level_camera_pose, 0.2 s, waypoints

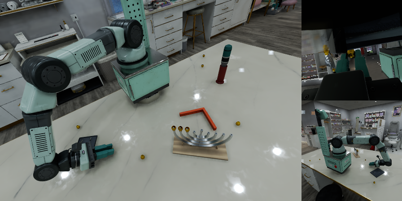R -263 540 287, 79 44 43, -48 0 88, 17. Camera 1330, -10 68 72, 99 15 0
R434635322579544543452500588017

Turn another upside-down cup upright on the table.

R436637321580541543453500588032
